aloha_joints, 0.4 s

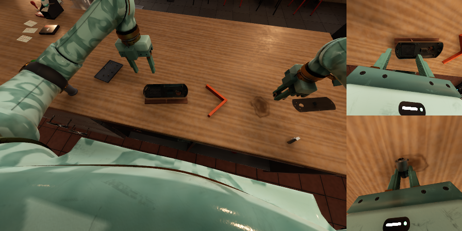R joints 67 52 -54 86 107 -115 -30, 550 -369 79, 4 0 -100, -100 -8 -4, 21. L joints 66 40 -45 105 129 -141 -70, 497 214 148, -3 -14 -99, 6 -99 14, 66. Torso joints 255. Base. Camera 160 13 506, 40 9 -91, 23 -97 0
[1.150, 0.702, -0.782, 1.831, 2.259, -2.461, -1.224, 0.60, 1.168, 0.913, -0.945, 1.509, 1.861, -2.010, -0.518, 0.19, 0.255, 0.000, 0.000, 0.000]

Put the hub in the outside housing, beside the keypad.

[1.137, 0.614, -0.725, 1.791, 2.325, -2.436, -1.398, 0.55, 1.080, 0.983, -0.866, 1.775, 1.812, -1.893, -0.750, 0.00, 0.255, 0.000, 0.000, 0.000]
